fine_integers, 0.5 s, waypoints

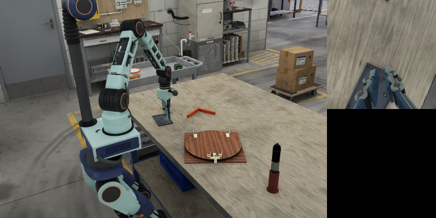R 408 249 821, 0 -3 -100, -85 -53 1, 14. Base. Camera -314 -1274 1635, 38 83 -41, 90 -44 -6
40796,24898,82055,27279,-15102,264,1430,0,0,0

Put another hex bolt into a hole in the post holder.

40908,32814,82011,30335,-8060,11,1433,5,-2,-1
